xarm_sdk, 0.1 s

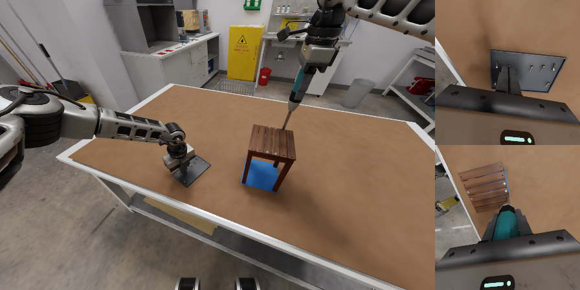R 536 -239 342, 1 0 -100, 96 -27 1, 34. L 482 143 18, 0 0 -100, 68 -73 0, 2. Base. Head 0 44. Camera 122 0 527, 72 0 -70, 0 -100 0
right.set_servo_cartesian([535.6, -238.8, 341.6, 179.4, -0.2, 74.1])
right.set_gripper_position(263)
left.set_servo_cartesian([482.3, 142.8, 18.1, -179.7, -0.1, 42.9])
left.set_gripper_position(14)
base.move(0.0, 0.0, 0.0)
head.move(-0.1, 44.1)

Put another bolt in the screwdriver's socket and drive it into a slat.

right.set_servo_cartesian([536.0, -238.9, 336.0, 179.6, -0.2, 74.1])
right.set_gripper_position(9)
left.set_servo_cartesian([483.2, 141.8, 30.8, -179.7, 0.0, 42.9])
left.set_gripper_position(0)
